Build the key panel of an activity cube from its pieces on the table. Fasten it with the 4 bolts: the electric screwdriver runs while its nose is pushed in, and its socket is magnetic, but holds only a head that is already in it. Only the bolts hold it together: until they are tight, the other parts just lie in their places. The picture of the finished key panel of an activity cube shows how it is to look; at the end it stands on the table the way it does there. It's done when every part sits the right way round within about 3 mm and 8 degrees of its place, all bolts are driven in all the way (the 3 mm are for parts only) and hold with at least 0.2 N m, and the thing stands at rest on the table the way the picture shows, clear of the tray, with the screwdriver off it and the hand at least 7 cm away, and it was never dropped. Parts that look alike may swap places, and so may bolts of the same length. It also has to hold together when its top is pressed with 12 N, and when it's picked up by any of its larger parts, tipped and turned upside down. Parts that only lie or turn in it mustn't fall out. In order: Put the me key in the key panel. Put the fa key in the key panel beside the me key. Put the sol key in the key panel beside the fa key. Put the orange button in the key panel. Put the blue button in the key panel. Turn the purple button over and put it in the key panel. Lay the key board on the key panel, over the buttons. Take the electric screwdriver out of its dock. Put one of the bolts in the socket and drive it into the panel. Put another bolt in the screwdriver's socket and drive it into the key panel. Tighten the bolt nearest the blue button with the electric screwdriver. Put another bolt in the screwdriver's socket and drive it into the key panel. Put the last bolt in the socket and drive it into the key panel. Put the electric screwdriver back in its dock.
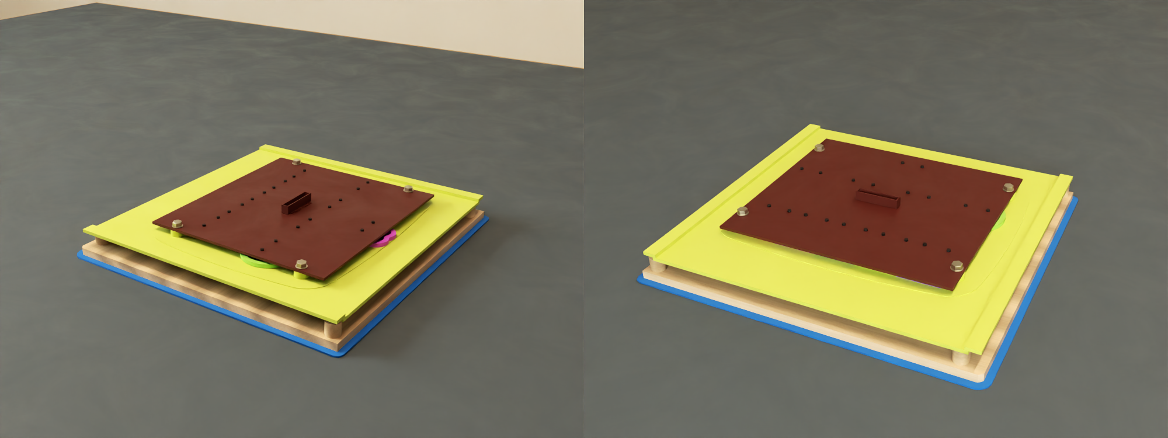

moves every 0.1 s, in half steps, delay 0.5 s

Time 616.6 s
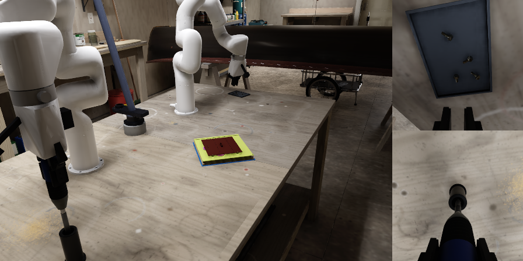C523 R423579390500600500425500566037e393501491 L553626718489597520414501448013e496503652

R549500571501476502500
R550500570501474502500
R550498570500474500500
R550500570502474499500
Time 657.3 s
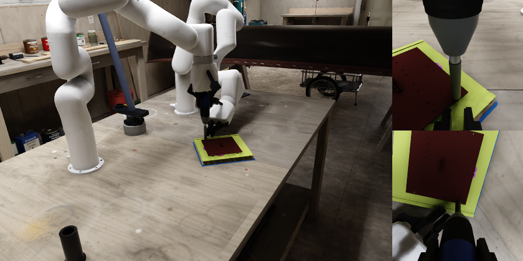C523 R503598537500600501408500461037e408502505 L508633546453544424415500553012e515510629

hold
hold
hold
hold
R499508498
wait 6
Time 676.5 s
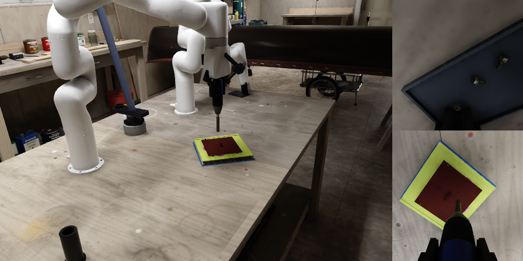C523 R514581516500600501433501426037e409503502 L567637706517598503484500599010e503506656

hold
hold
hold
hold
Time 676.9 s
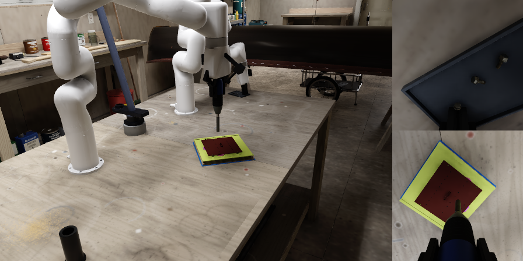C523 R514581516500600501433501426037e409503502 L567637706517598503484500599002e503506656

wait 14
L500496500
L497492499
L496482498500502500500
L495468491500508500500
L495452484499518503500
L490442471498532504500
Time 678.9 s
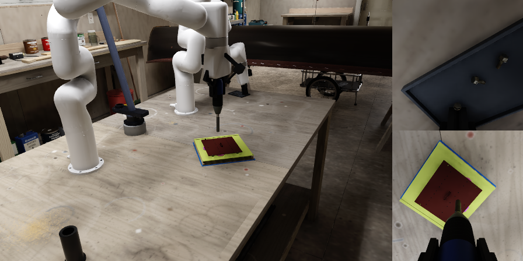C523 R514581516500600501433501426037e409503502 L567637705517598503484500599002e502506656

L490436459496544505500
L491434449495556507500
L493438441495564507500
L493444441494566506500
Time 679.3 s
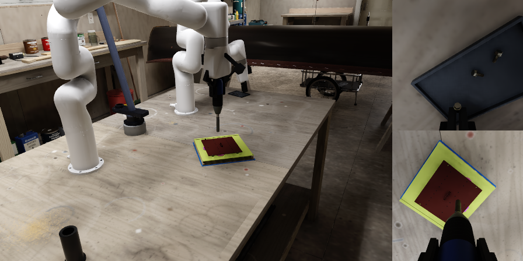C523 R514581516500600501433501426037e409503502 L566631704517599502490500600002e497503652

L493454444493562504500
L494458443492564502500
L494466443491564501500
L495474445488564500500
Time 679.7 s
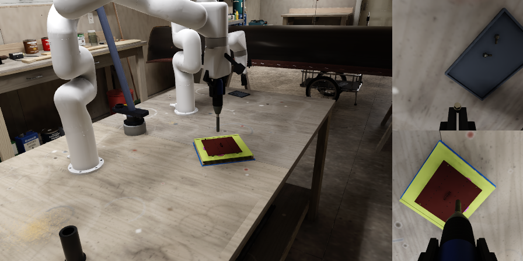C523 R514581516500600501433501426037e409503502 L564617693513599494529502596002e485501644

L501476446487564498500
L504480444489564497500
L507482445488564495500
L510486446487564494500
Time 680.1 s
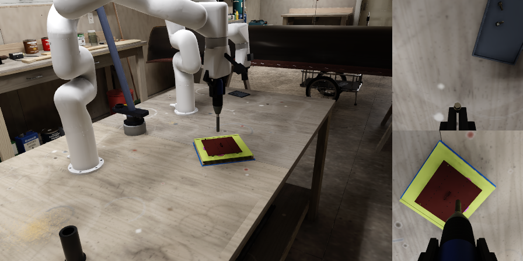C523 R514580516500600501433501426037e409503502 L562609681506599485568507573002e478501640

L511492447484560493500
L513494444483562491500
L513494444482560490500
L511496440481560488500
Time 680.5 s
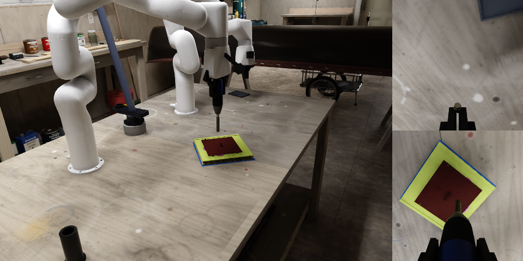C523 R514581516500600501433501426037e409503502 L563604669499597476594509532002e476501640

L510498441481558488500
L507498440480558486500
L505498437479558484500
L503498438478556483500
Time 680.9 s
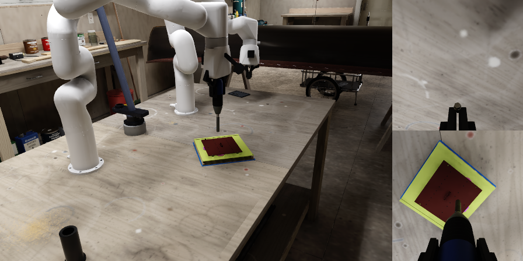C523 R514581516500600501433501426037e409503502 L566603658493594467599503487002e479501641

L498500434478556483500
L498500437477556481500
L495500436476554479500
L492500435475552477500
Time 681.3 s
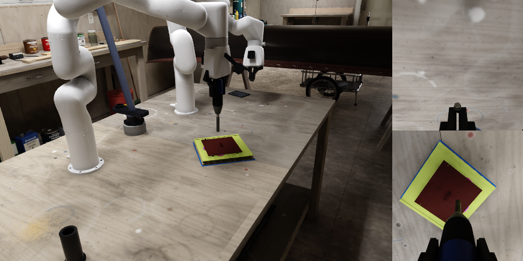C523 R514580516500600501433501426037e409503502 L567602645486590459584489447002e483501642

L489498434472554477500
L489500437472552477500
L486500436471552475500
L484500437470550473500
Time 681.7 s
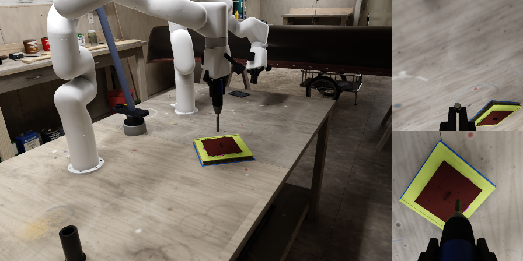C523 R514581516500600501433501426037e409503502 L567602631480585452553468421002e485501642

L481502439470548473500
L476502440469548472500
L476502442469546472500
L477504444468546470500
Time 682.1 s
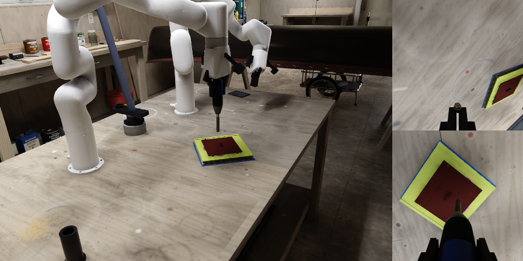C523 R514581516500600501433501426037e409503502 L564602615474578444507443418002e487501641

R502496503 L473508446467544471500
R506496510 L472510449466544469500
R513498522500502500500 L472512452466542466500
R521498536498506501500 L470514453465540467500
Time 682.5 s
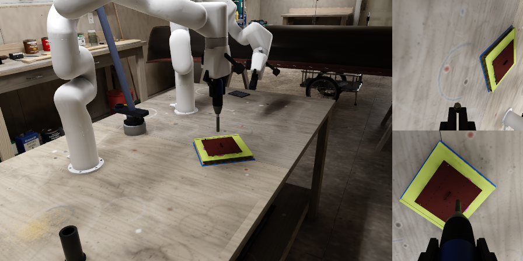C523 R514581516500600501433501426037e409503502 L560602604469572438471431434002e488501640

R530498547497508499500 L473518453465538467500
R536496558499508498500 L476522451463538464500
R539498563500510500500 L478528450463536464500
R541496566500510500500 L481534451463536464500
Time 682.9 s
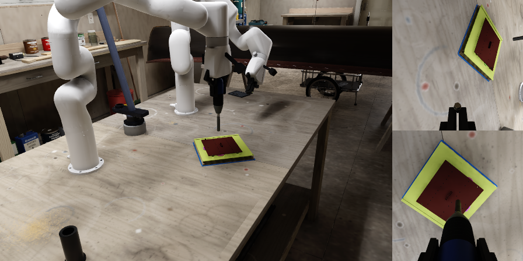C523 R516580519500600501432500427037e411503502 L553605592463563432434430471002e490501639

R542498568500510500500 L485540451463534464500
R543496570501510497500 L488546447459532461500e564522490
R542498568502510499500 L489552446460530463500
R541498566500510500500 L493552448463526464500
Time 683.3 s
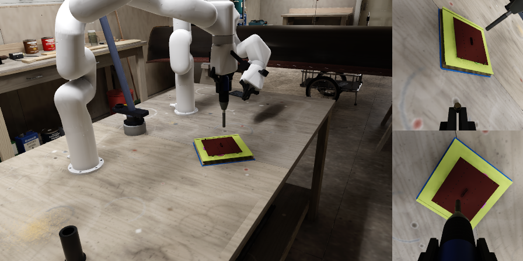C523 R523580530500600500428500431037e420506503 L548609582459555427417445505002e496502638

R540498560500510500500 L491548452468522470500
R533498557500508500500 L489540462478516478500
R530496543501508497500 L490526471486510485500
R519498528 L494512482
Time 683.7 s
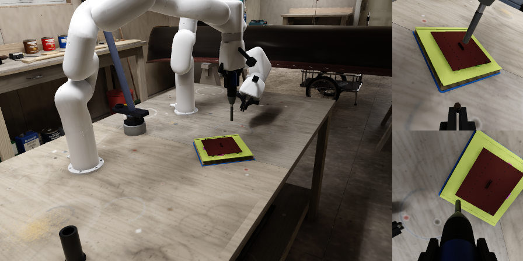C523 R532580545500600500423500437037e432512507 L545619571454546424411475538002e510507635

R512498516 L495506491498500497500
R504498507500502500500 L499502498
hold
R500496500
